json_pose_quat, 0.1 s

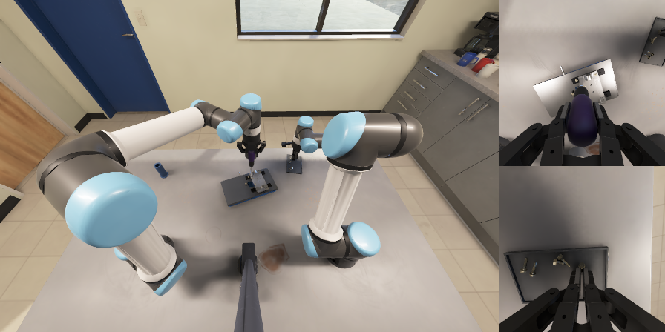R 602 -299 789, -1 1 -100, 97 -23 -1, 3. L 448 -19 1001, 0 -2 -100, 0 -100 2, 34. Camera -86 -1 1616, 60 -1 -80, -1 -100 0
{"right": {"position": [0.602, -0.299, 0.789], "rotation": [0.006, -0.784, -0.621, 0.002], "gripper": 0.003}, "left": {"position": [0.448, -0.019, 1.001], "rotation": [0.008, 1.000, 0.001, 0.002], "gripper": 0.034}}

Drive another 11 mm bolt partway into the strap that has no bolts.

{"right": {"position": [0.602, -0.299, 0.799], "rotation": [0.065, -0.759, -0.647, -0.013], "gripper": 0.000}, "left": {"position": [0.447, -0.019, 0.997], "rotation": [0.008, 1.000, 0.000, 0.001], "gripper": 0.025}}
